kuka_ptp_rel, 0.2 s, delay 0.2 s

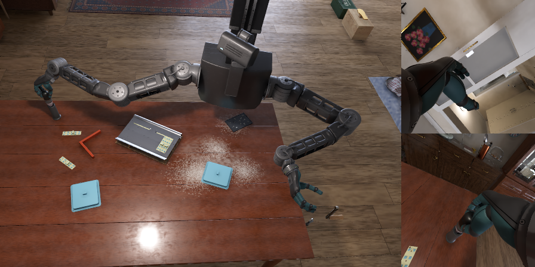R joints 65 54 91 56 -47 -65 -22, 143 -975 189, 13 -1 -99, 3 -100 1, 27, tips 16 27 124, 21 68 125, 4 70 124, -12 66 122. L joints 94 68 -103 126 -5 -86 8, 577 390 348, 42 91 0, -91 42 0, 75, tips 15 -2 125, 21 -92 126, 4 -92 125, -12 -92 122. Torso joints 380. Base. Camera 1141 -77 1419, -60 -2 -80, -15 99 8

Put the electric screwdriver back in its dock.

R: PTP_REL {A1 -0.29, A2 -0.06, A3 0.48, A4 -0.12, A5 0.04, A6 0.33, A7 -0.07}
R: GRIP(11.5)
L: GRIP(74.9)
